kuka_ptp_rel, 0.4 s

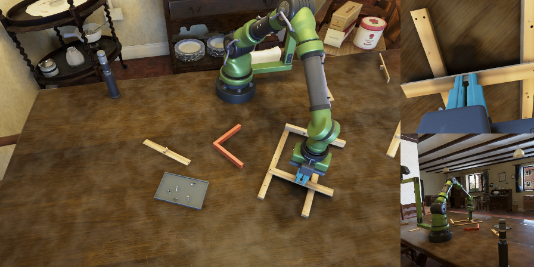R joints -23 43 -17 87 -2 61 20, 476 94 793, -1 0 -100, -57 -82 0, 7. Camera 884 -242 1508, -66 6 -74, 14 99 -4

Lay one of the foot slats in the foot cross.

PTP_REL {A1 0.22, A2 0.93, A3 0.35, A4 -0.20, A5 0.37, A6 -0.90, A7 -0.22}
GRIP(0.0)
